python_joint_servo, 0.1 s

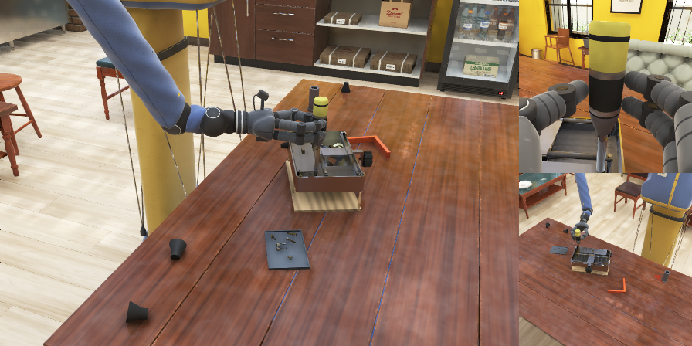R joints 39 77 -111 107 63 7 153, 598 -473 243, 91 40 -5, 40 -92 0, 37, tips 0 -30 177, 15 29 178, -15 30 178. Torso joints 930. Base. Camera 870 -1639 757, -30 82 -48, 94 35 1
arm.servo_j([0.680, 1.351, -1.945, 1.874, 1.099, 0.128, 2.670])
arm.gripper.move(0.037)
arm.move_thumb(0.000, -0.030, 0.177)
arm.move_index(0.015, 0.029, 0.178)
arm.move_middle(-0.015, 0.030, 0.178)
torso.move(0.930)
base.move(0.000, 0.000, 0.000)

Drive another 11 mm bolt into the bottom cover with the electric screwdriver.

arm.gripper.move(0.042)
arm.move_thumb(0.000, -0.032, 0.177)
arm.move_index(0.015, 0.031, 0.178)
arm.move_middle(-0.015, 0.032, 0.178)
